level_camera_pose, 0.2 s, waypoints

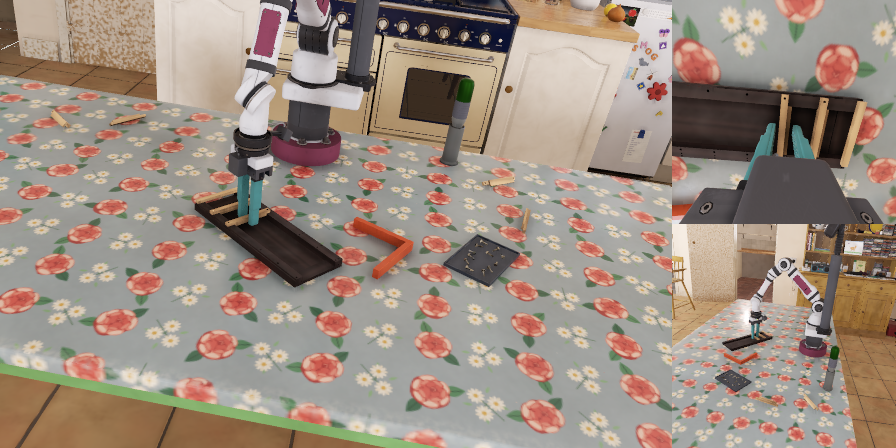R -97 621 1037, -1 100 0, -69 0 73, 24. Camera 644, 6 51 86, 99 -12 0
R476655509499600500431500573024

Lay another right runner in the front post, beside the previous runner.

R476654509499600500431500573029
